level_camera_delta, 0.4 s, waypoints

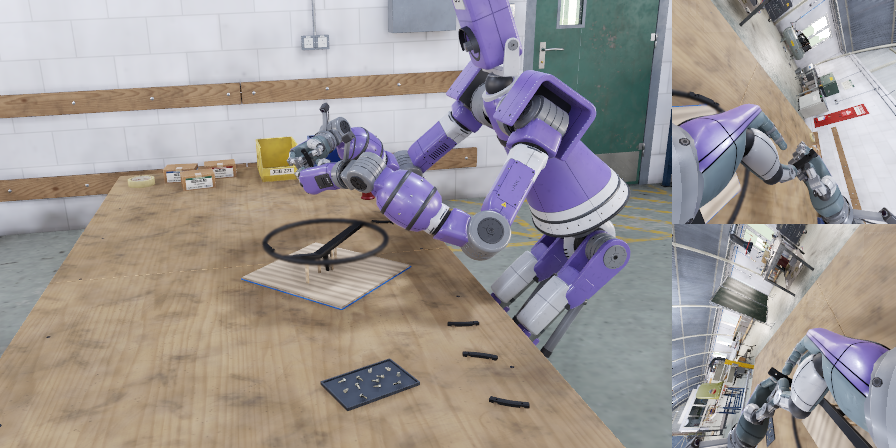R -86 373 1613, 15 0 -99, -92 37 -14, 1, tips 18 34 107, 19 56 107, 7 44 66, -10 41 59. L -76 385 1577, -15 0 99, 92 -37 14, 17, tips 15 -25 125, 15 -69 126, 6 -44 74, -10 -41 66. Base. Camera 646, -1 32 95, 100 4 0

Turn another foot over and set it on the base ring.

R500500500500500500499t500504497i500498500r500500500 L500500500500500500499t500500500i500500500m500501500r500500500
